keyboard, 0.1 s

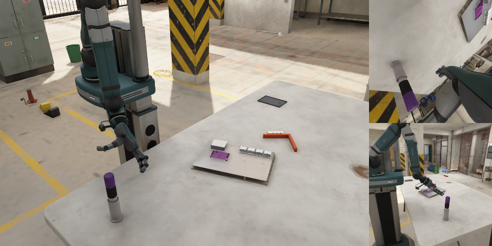R -244 617 869, -22 30 -93, 83 56 -1, 96, tips 15 -36 106, 21 130 107, 4 130 108. Base. Camera 815, -2 48 88, 100 4 0

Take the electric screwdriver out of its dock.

> a4 f7 s7 j1
